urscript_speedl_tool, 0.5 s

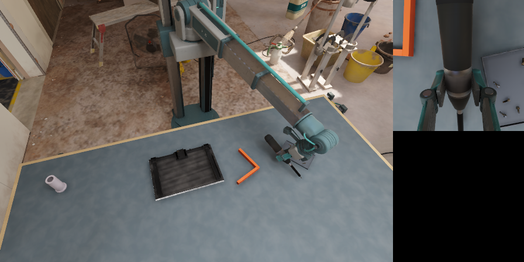R 364 835 498, -28 91 31, 75 1 66, 34. Base. Camera 909, -2 79 61, 100 3 0

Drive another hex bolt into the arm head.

speedl(in_tool([-0.003, -0.013, -0.002, -0.04, 0.02, 0.04]), a=5)
rq_move(255)
set_base([0.000, 0.000, 0.000])
